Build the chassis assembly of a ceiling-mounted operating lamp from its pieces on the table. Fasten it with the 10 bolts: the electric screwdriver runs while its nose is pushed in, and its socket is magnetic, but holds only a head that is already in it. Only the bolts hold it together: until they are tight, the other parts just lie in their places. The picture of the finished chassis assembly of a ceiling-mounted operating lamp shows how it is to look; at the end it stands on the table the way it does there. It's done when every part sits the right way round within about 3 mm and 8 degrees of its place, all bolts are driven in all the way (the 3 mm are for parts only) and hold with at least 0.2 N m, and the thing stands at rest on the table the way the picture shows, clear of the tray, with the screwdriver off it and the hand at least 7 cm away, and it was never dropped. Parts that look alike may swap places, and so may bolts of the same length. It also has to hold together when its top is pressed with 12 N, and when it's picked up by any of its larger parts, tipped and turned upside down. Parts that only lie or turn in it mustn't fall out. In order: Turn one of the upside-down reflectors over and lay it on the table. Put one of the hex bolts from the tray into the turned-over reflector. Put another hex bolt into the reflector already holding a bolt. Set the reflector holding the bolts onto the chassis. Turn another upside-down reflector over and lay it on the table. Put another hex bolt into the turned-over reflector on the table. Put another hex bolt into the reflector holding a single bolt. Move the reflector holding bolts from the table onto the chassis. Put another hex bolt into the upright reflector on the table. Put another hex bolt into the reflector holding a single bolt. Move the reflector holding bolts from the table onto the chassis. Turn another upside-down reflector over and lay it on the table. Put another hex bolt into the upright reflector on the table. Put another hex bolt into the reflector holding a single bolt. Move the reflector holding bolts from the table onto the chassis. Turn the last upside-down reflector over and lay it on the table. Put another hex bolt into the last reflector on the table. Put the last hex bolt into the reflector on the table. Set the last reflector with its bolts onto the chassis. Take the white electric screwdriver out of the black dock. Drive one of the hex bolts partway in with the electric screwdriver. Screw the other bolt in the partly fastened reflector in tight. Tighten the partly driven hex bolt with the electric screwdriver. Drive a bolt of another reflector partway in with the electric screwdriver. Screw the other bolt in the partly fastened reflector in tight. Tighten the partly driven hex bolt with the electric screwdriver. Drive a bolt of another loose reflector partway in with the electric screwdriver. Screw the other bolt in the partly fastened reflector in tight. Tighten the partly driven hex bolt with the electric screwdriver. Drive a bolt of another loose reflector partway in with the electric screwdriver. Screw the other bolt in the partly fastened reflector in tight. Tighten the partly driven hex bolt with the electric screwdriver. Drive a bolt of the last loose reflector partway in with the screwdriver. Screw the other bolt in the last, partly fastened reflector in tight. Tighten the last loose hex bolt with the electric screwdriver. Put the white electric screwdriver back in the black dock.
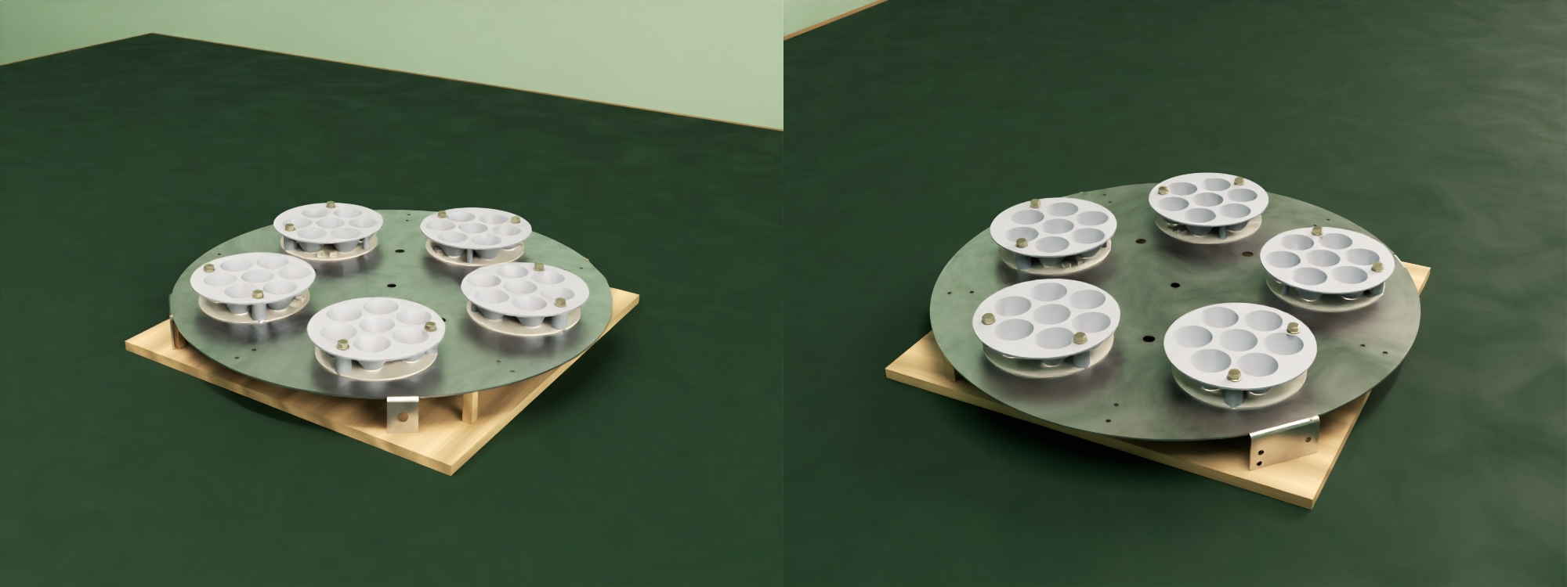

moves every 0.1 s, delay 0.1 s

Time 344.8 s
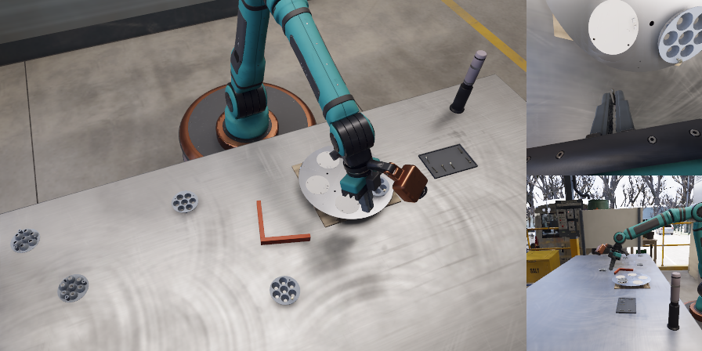C551 R567737413534591476562498579006

R451502462490492487500
R451503462490492487500
R452504463491492487500
R452504463491491487500
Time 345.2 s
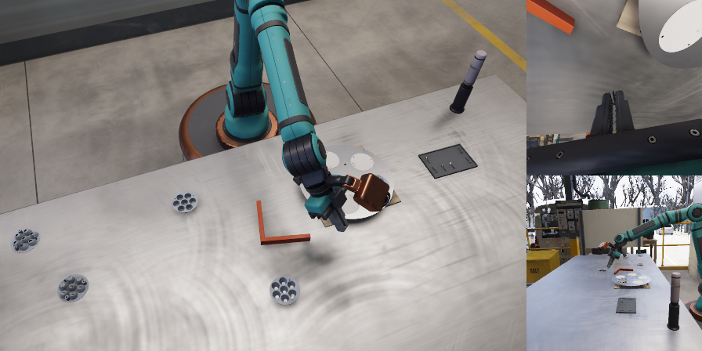C551 R550739399550581470553498585006

R452504463492491487500
R452503463492491487500
R452504464493492486500
R453505464493492486500
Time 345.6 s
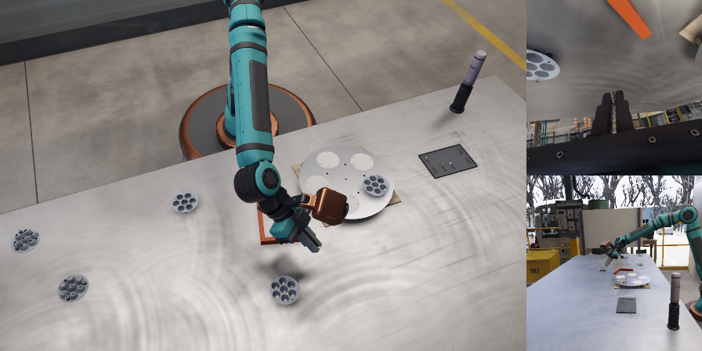C551 R533740386566569470543498590006

R459511469494493488500
R468516476495494490500
R481521487
R491521495
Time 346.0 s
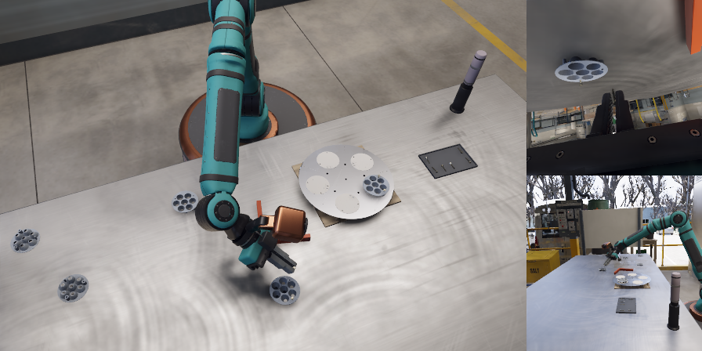C551 R520746376576558471536499593006

R499516500
R501509501
R501504501
hold
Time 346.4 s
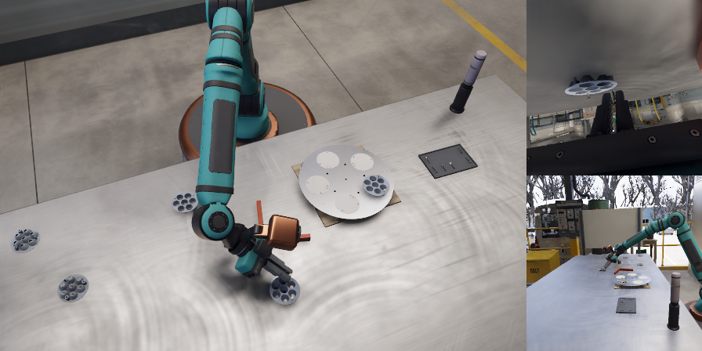C551 R520751376577558471536499593006

hold
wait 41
R500500501
hold
R500501501
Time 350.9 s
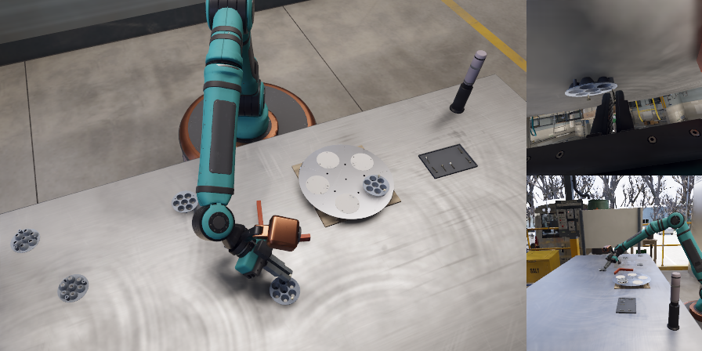C551 R520751376576558471536499593006

hold
R500501501
R500502501
hold
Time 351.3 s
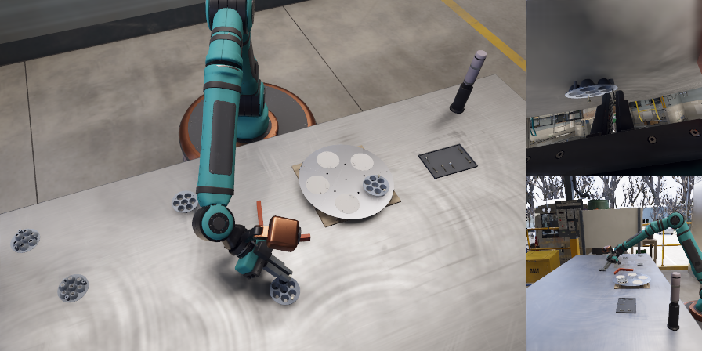C551 R520752376576558471536499593006

hold
hold
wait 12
R500499501500500500514
R500499501500500500508
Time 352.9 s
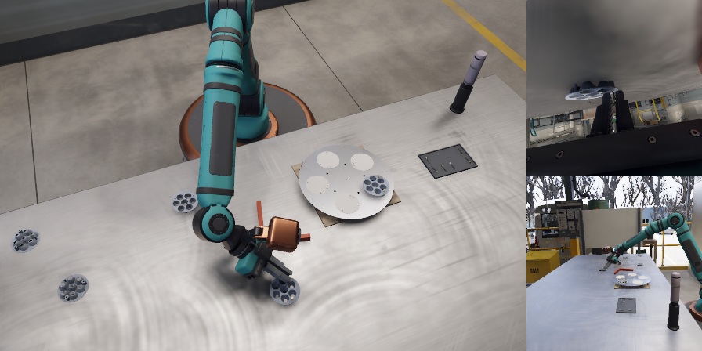C551 R520752376576558471536499593014

hold
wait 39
R500497501
R500491501
R500485500500500501506
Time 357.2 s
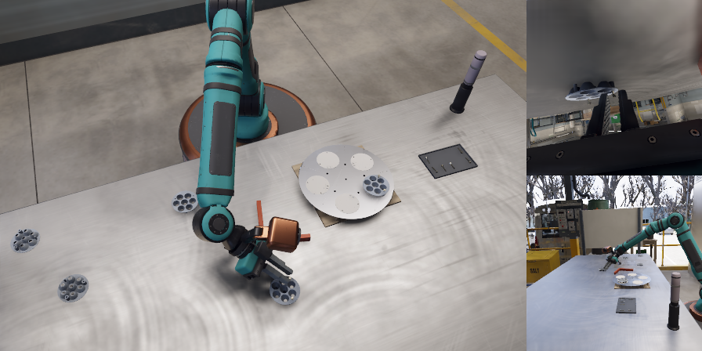C551 R520752376576558471536499593014

R500480499502500504500
R500480498503500509516
R500487497505500514500
R500495496507500518511
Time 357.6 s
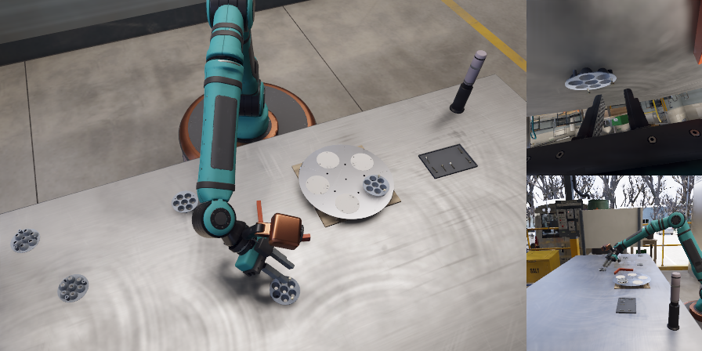C551 R520746375573563473536499593030

R499501495508500520500
R498502495508501520511
R498501496507500520500
R498500496507500520511
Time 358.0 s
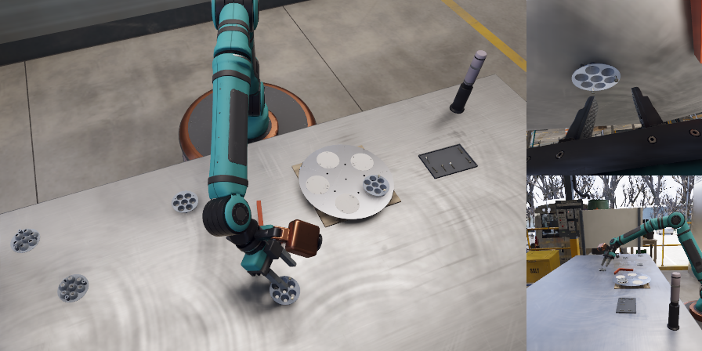C551 R520747374555581480537498593052

R498499495507500521500
R498500495508500521510
R497500495508500521500
R497500496507500520509
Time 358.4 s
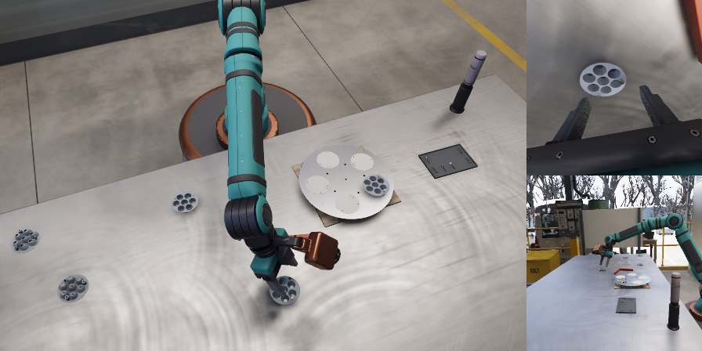C551 R519747372533594488537499593073

R497499496506500519500
R497498497506500518506
R497498497505500515500
R498498498504500512500
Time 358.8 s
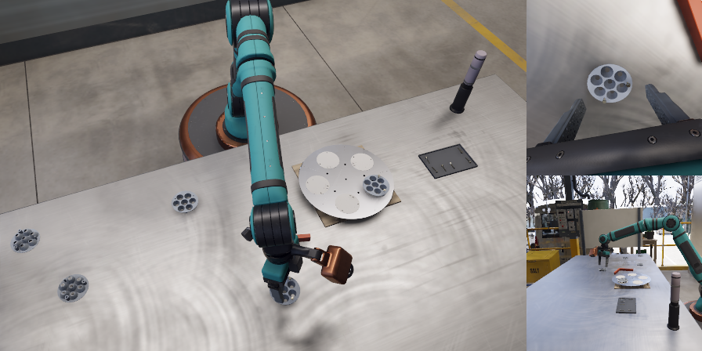C551 R518747370513599495537500593088

R499499499503500508500
R499498499502500505500
hold
R499498501500500501505
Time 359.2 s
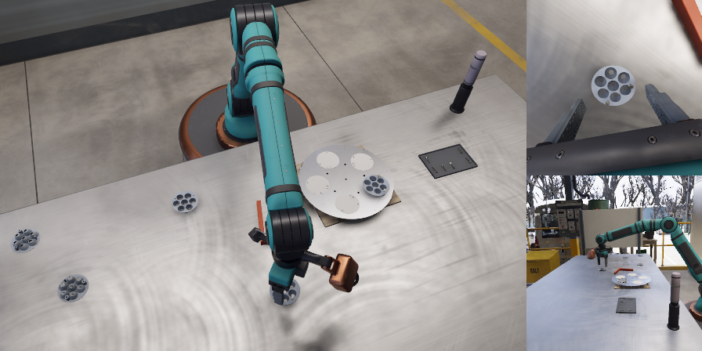C551 R518747369501600499537501593088

R500499501
hold
R500499501500500500497
hold
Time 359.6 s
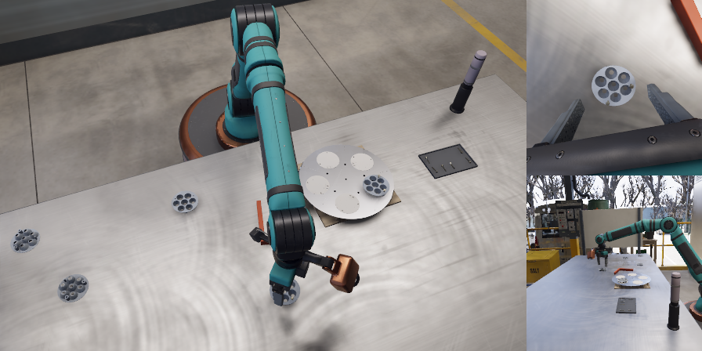C551 R518747369500600499537501593093

hold
hold
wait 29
R499499500500500500496
R499504501
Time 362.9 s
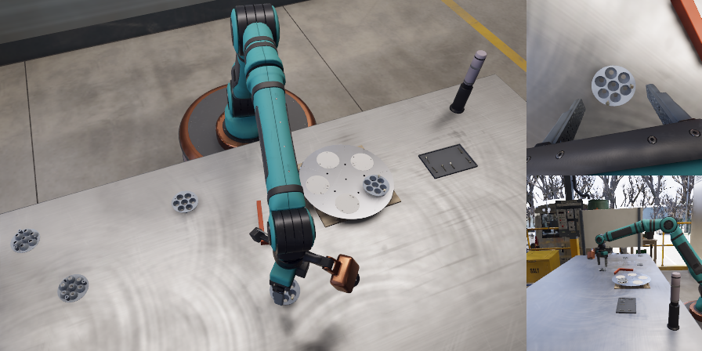C551 R518747369500600499537501593086

R499510501
R499517501
R499522501
R499520501
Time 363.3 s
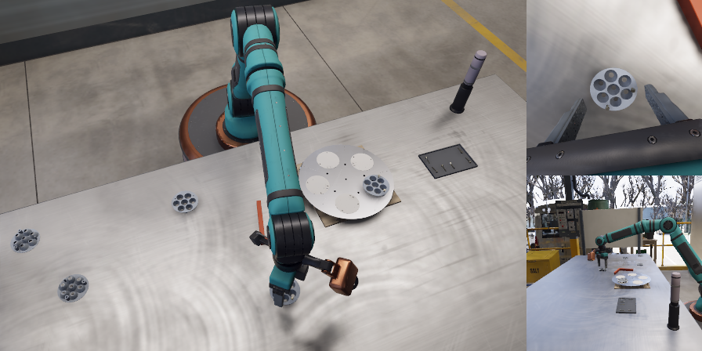C551 R517753369500600499537501593086

R499515501500500500503
R499507501
hold
hold
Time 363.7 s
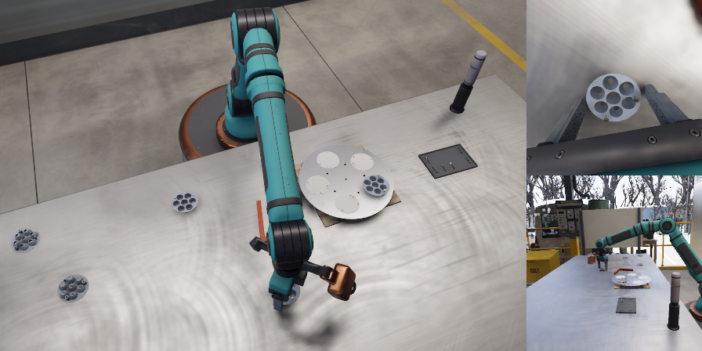C551 R517757369500600500537500593086

R499498501500500500484
hold
hold
hold
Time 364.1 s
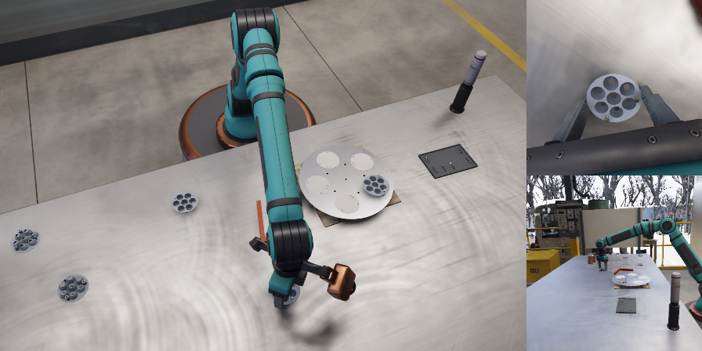C551 R517757369500600500537500593074

hold
R500498501500500499494
hold
hold
hold
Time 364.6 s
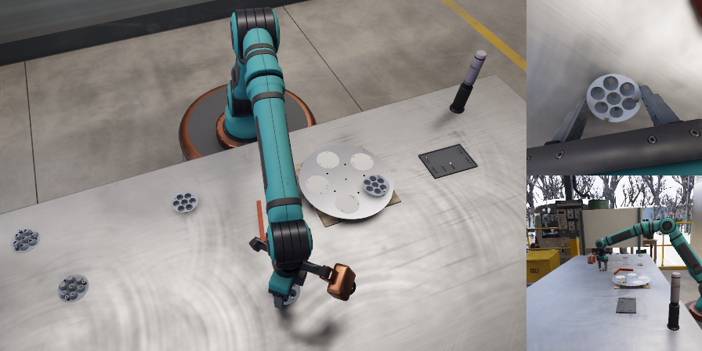C551 R517757369501600500537500593074

hold
hold
hold
hold
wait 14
